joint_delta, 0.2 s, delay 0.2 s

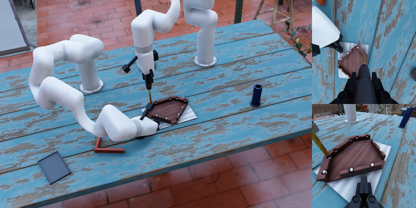R joints -45 74 65 107 -11 58 -106, 479 -81 31, -48 71 -52, 83 56 0, 0. L joints 49 7 6 113 -2 61 155, 353 -70 206, 1 1 -100, -98 -17 -1, 33. Camera 1536 -289 1113, -73 15 -67, 27 96 -7

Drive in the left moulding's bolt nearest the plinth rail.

R503502490502494490500500 L441568560404478530508467
